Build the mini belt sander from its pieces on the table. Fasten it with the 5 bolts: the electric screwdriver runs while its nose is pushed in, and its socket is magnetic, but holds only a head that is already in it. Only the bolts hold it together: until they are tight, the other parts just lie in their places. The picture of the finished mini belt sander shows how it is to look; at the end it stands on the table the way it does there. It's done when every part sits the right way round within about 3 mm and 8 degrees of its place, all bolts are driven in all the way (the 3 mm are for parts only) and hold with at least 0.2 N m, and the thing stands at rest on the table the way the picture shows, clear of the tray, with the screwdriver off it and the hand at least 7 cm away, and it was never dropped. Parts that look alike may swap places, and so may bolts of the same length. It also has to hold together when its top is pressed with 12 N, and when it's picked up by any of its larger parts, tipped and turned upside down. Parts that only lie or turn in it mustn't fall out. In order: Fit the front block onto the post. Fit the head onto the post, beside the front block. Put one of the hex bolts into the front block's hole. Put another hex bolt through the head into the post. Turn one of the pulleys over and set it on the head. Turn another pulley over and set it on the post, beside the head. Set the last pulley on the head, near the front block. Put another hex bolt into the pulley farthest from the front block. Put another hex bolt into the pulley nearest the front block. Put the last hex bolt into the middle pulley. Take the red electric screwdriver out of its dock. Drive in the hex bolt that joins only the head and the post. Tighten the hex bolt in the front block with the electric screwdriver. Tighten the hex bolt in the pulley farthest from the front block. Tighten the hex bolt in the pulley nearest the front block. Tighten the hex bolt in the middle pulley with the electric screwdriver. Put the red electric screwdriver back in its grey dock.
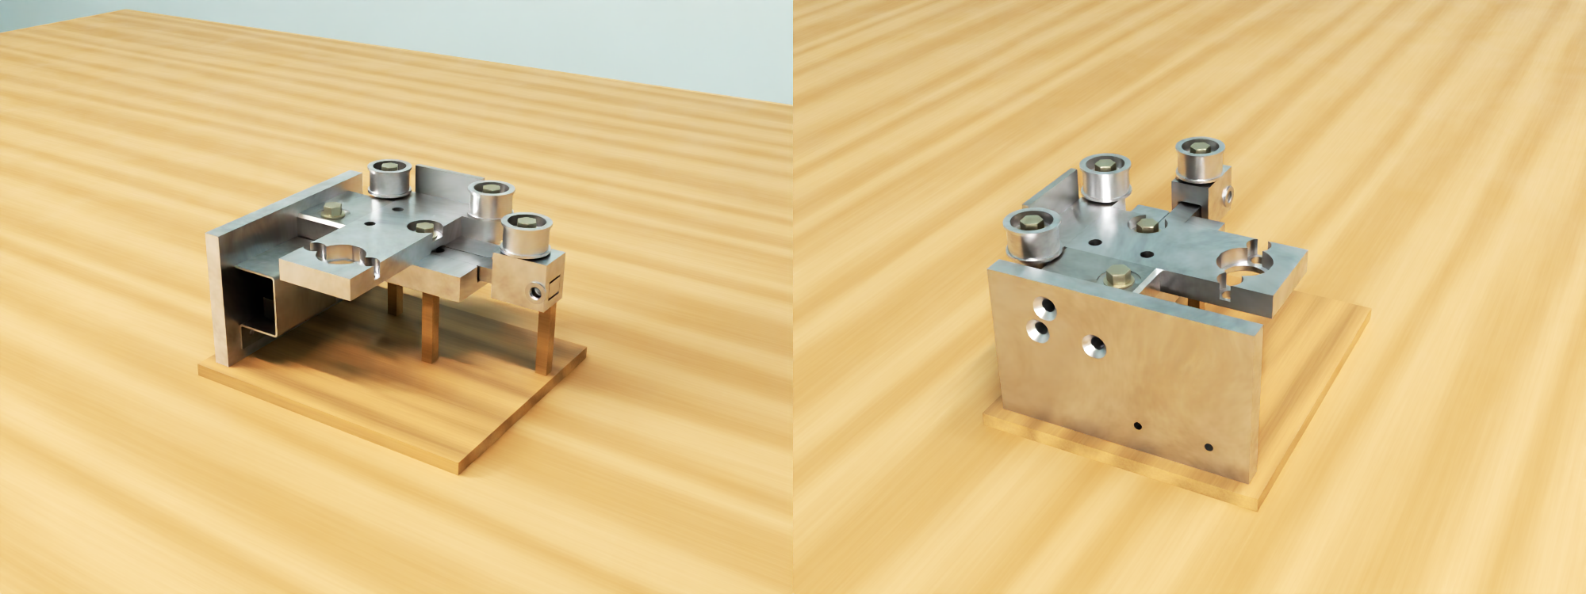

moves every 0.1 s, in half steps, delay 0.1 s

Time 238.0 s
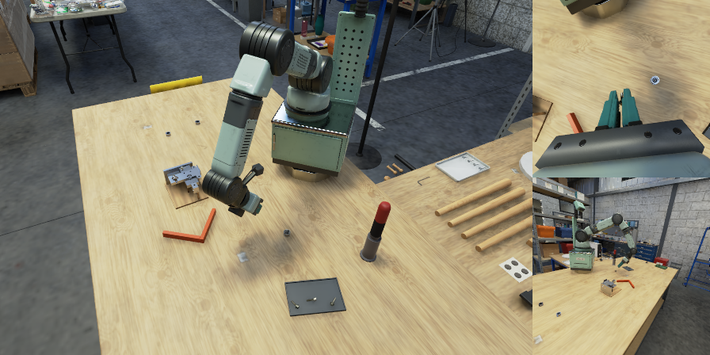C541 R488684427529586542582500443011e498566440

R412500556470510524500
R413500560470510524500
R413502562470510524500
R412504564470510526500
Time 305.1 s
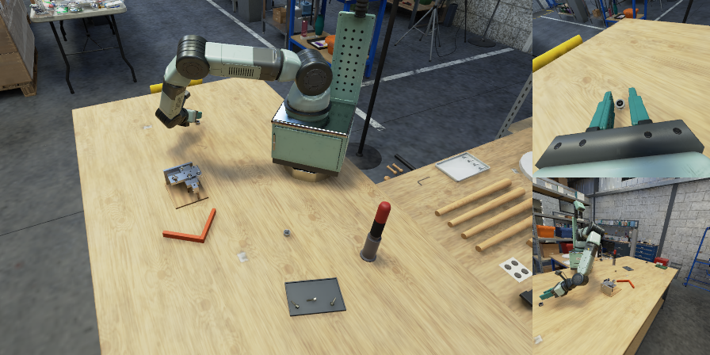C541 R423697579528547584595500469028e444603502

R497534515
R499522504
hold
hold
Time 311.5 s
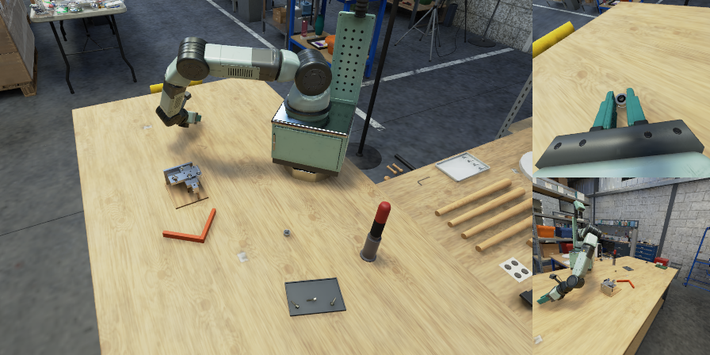C541 R423701579527560575594500466021e445600506

R498498486462506513500
R498498486462506515500
R498502486464504514500
R498504486464504514500
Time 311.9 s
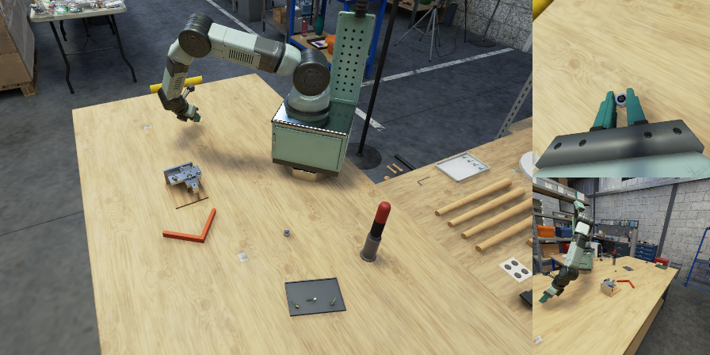C541 R422701576522580556593500463021e448587519

R500504486464506514500
R500504486462506515500
R498504486462504515500
R498506486462504515500
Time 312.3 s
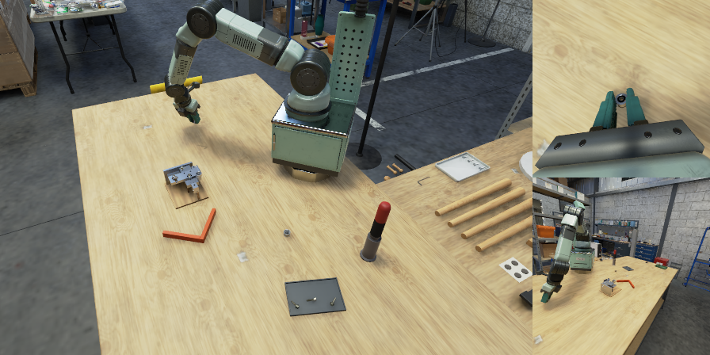C541 R422702573514594532591500459021e455579535

R498506486462504517500
R498506486464506516500
R498508486464506516500
R500508486462504517500
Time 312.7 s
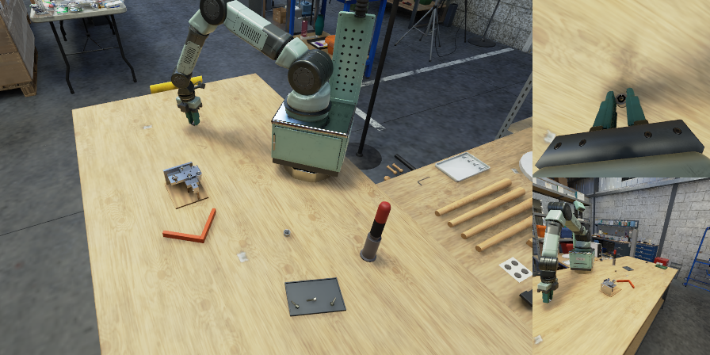C541 R421703570503600507590500456021e464578553

R500504486464504516500
R500502488465506518500
R498502486465506518500
R500502486463504519500
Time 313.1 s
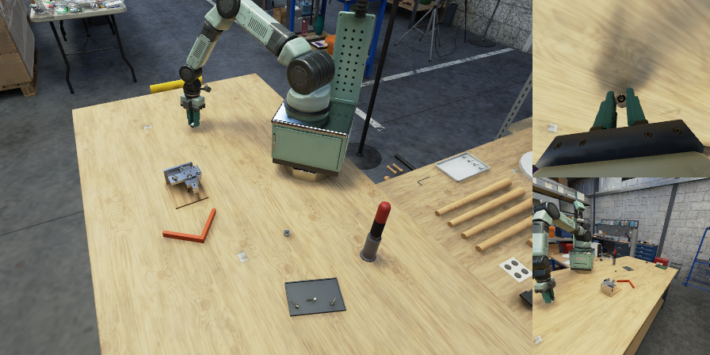C541 R421704568491598482588500453021e476582570

R498502486465504518500
R498506488470504515500
R498510490478504512500
R499512494483502509500
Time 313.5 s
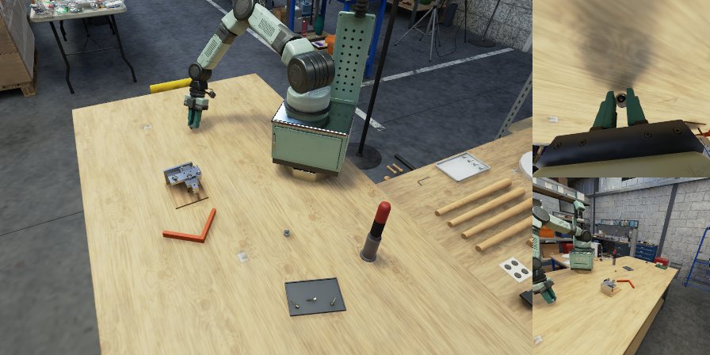C541 R420705565479590463587500451021e487591583

R500516498491502506500
R500516500
R500512498
R500508500500500500514
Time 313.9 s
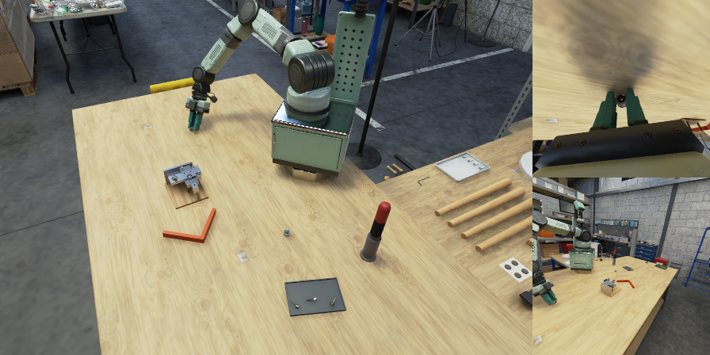C541 R420708565476588459587500450021e489596586

R500504500500500500508
hold
hold
hold
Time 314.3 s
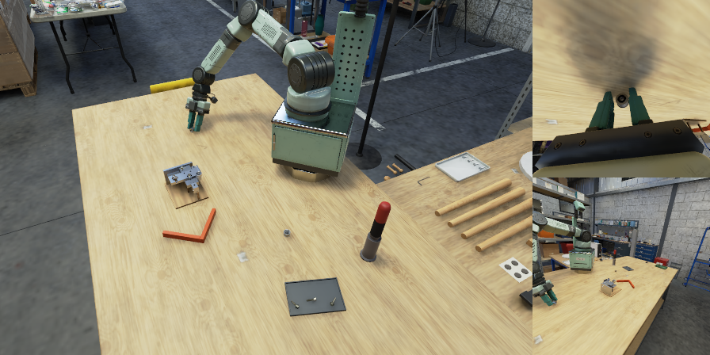C541 R420708565476588459587500450029e489596586

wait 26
R500502500506500497500
R500502500511500494500
R500502498520500488500
R502502498527500483500
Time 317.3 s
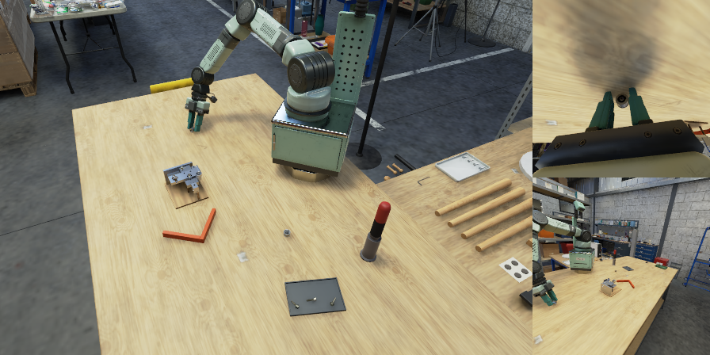C541 R420708565479591464587500450029e484592581

R500502498533498482500
R498502498533500482500
R498502498533500480500
R500502498535500480500
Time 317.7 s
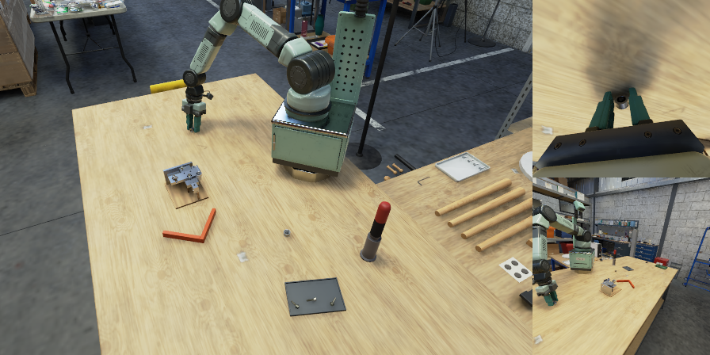C541 R420709564492599485587500450029e469583564

R500500498535500482500
R500498498535500482500
R500496500535500480500
R498494498535500480500
